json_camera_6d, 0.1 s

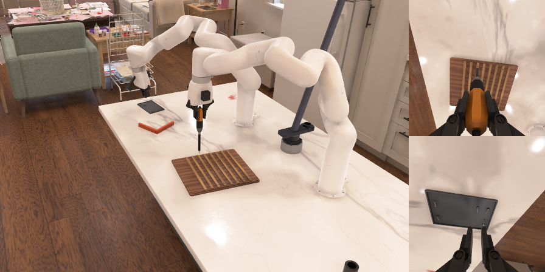R -336 -247 2259, 15 78 61, -72 -34 61, 14. L -19 -97 1696, -4 87 50, 89 -20 42, 27. Camera 1740, 2 -87 -49
{"right": {"position": [-0.336, -0.247, 2.259], "rotation": [-0.681, 0.526, -0.509, -0.717, -0.339, 0.609], "gripper": 0.014}, "left": {"position": [-0.019, -0.097, 1.696], "rotation": [-0.459, -0.458, 0.761, 0.888, -0.199, 0.416], "gripper": 0.027}}

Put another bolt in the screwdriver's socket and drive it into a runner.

{"right": {"position": [-0.336, -0.231, 2.269], "rotation": [-0.699, 0.517, -0.494, -0.699, -0.347, 0.625], "gripper": 0.009}, "left": {"position": [-0.020, -0.092, 1.700], "rotation": [-0.460, -0.458, 0.761, 0.887, -0.199, 0.416], "gripper": 0.001}}
